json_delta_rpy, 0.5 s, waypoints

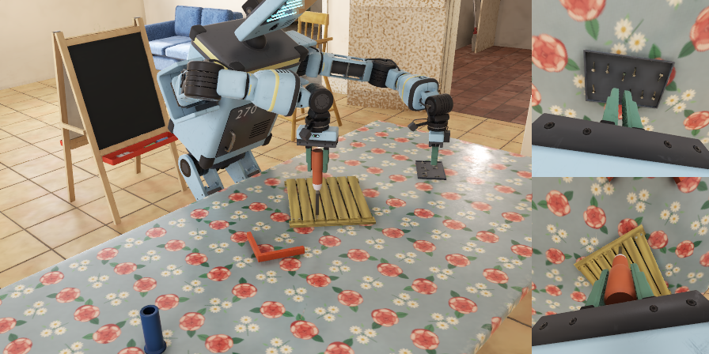R 521 -155 186, -1 1 -100, -87 -50 0, 34. L 598 395 44, 2 1 -100, -48 88 0, 8. Base. Camera 1414 -1212 810, -66 62 -43, 70 71 -4

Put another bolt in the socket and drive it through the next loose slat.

{"right": {"position": {"x": 0.0, "y": 0.0, "z": -6.0}, "grip": 0.00}, "left": {"position": {"x": -12.7, "y": -7.1, "z": -20.0}, "rotation": {"roll": -0.5, "pitch": -0.1, "yaw": -0.1}, "grip": 0.09}, "base": {"forward": 0.0, "left": 0.5, "turn_left": 0.0}}
